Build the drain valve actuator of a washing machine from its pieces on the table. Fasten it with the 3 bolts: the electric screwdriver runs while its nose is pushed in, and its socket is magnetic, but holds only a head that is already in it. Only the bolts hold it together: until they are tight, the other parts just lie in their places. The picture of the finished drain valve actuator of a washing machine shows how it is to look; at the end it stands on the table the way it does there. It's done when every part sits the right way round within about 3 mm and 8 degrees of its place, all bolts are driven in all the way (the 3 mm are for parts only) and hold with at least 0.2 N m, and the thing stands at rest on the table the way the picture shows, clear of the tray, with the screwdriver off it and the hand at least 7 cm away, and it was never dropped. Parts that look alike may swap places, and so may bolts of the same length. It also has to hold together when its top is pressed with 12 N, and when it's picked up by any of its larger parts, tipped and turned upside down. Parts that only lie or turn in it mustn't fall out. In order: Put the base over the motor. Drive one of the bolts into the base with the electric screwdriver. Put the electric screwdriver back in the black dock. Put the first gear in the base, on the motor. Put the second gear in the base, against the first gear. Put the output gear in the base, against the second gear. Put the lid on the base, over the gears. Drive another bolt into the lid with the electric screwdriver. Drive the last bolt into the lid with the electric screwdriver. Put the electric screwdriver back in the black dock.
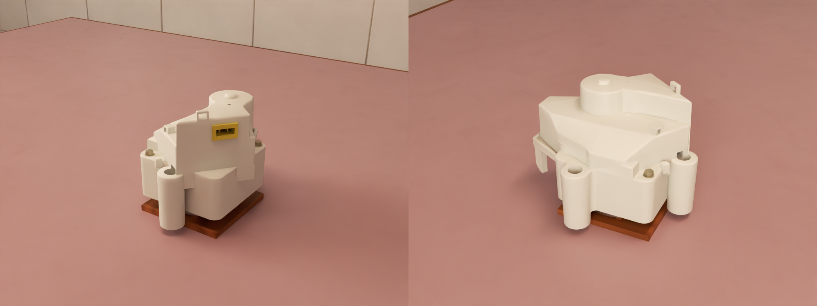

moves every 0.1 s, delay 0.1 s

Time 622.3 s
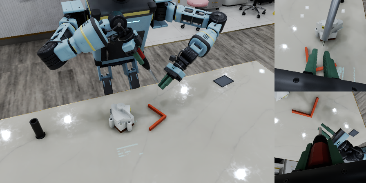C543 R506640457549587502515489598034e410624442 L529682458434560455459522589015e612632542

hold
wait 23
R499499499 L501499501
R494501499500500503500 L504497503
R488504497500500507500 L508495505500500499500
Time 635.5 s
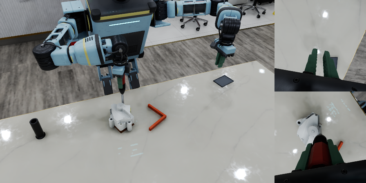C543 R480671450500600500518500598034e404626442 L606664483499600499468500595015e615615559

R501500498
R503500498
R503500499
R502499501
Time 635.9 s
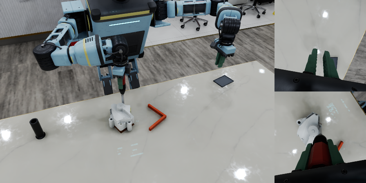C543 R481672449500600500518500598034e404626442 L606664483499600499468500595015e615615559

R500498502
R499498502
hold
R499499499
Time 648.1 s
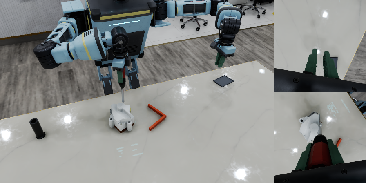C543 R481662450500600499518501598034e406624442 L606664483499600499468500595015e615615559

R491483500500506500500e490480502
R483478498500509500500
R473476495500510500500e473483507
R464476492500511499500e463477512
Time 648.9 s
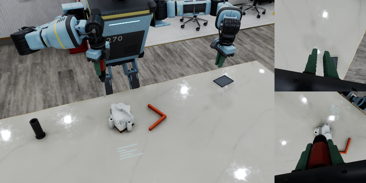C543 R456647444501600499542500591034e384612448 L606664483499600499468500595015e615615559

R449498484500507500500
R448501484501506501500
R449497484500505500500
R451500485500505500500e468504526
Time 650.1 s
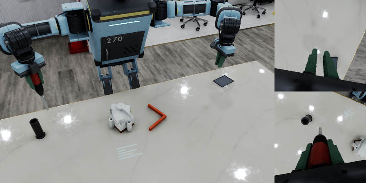C543 R390650422501600500562499579034e345621478 L606664483499600499468501595015e615615559

R465509487499502501500
R474510489499502500500
R484509494
R492507497
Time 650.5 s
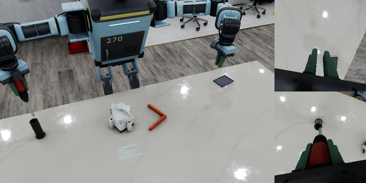C543 R376655417501600500564500577033e342622482 L606664483499600499468500595015e615615559

R498504499
R500501500
hold
hold
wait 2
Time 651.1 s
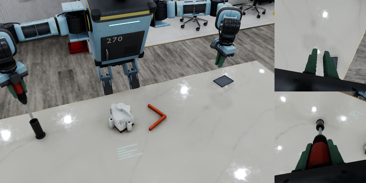C543 R375657416501600499564500577034e342623483 L606664483499600499468500595015e615615559

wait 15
R500500500
R500501499500501500500
R500504499
R501508500
R501513501
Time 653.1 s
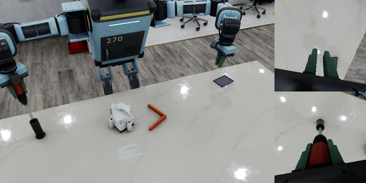C543 R375658416501600499565500576034e342623483 L606664483499600499468500595015e615615559

R500519501500501500500
R500525500
R500531500
R500533500
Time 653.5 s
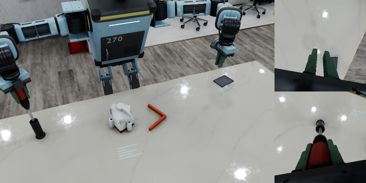C543 R375667416501600500566500575034e341624485 L606664483499600499468500595015e615615559

R500531501
R500526501
R500518501
R500510501
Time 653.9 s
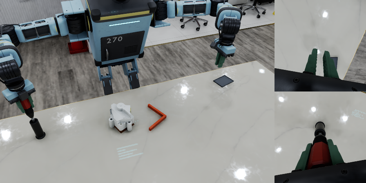C543 R375681416501600500566500576034e341626485 L606664483499600499468500595015e615615559

hold
hold
hold
hold
hold
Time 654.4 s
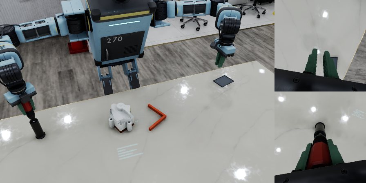C543 R375684416501600500566500576034e341626486 L606664483499600499468500595015e615615559

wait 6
R500499499
hold
R500500499500499500500
R500502499
R500502499
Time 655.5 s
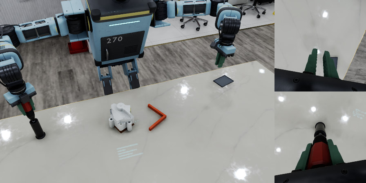C543 R375684416501600500565500576034e341626485 L606664483499600499468500595015e615615559

R500502500
R500502500
R500503500
R500503500
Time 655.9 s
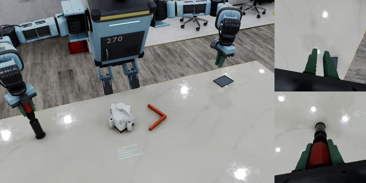C543 R375685416501600500565500576034e341626485 L606664483499600499468500595015e615615559

R501504500
R501504500
R500503500
R500502500
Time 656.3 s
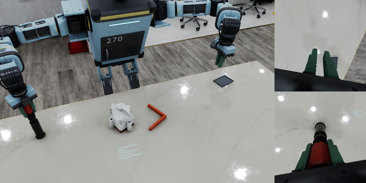C543 R375688416501600500565500576034e341626485 L606664483499600499468500595015e615615559

R500503500
R500503500
R500503501
R500502500
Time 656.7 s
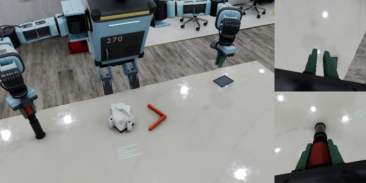C543 R375689415501600500565500576034e341627485 L606664483499600499468500595015e615615559

R499502500
hold
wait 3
R499503500500500501529
R499502500
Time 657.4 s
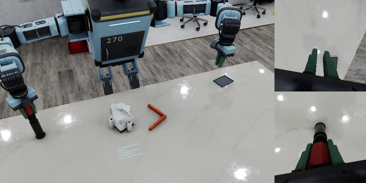C543 R375689415501600499565500576034e341627485 L606664483499600499468500595015e615615559

R500499500
R501494500
R501492500
R500484500
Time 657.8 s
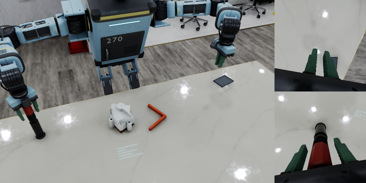C543 R375689415500600499565500576063e341627485 L606664483499600499468500595015e615615559

R499474500
R498467501
R499463501
R500470501
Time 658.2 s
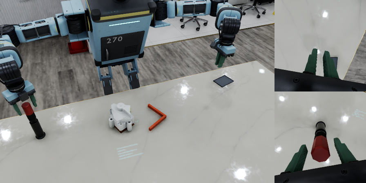C543 R375678416500600499565500576063e341625485 L606664483499600499468500595015e615615559

R500479500
R500489499
hold
hold
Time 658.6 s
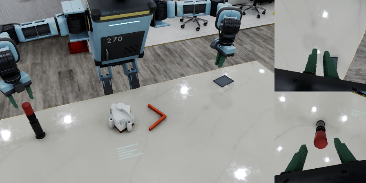C543 R375668416500600499565500576063e341624485 L606664483499600499468500595015e615615559

hold
hold
hold
hold
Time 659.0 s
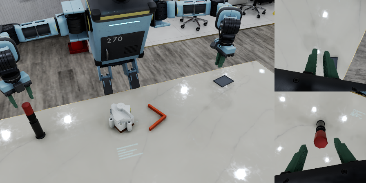C543 R375668416500600499565500576063e341624485 L606664483499600499468500595015e615615559

hold
hold
hold
hold
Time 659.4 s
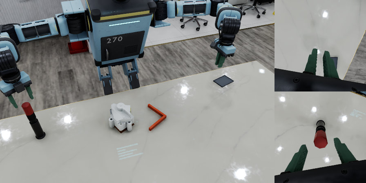C543 R375668416500600499565500576063e341624485 L606664483499600499468500595015e615615559

done
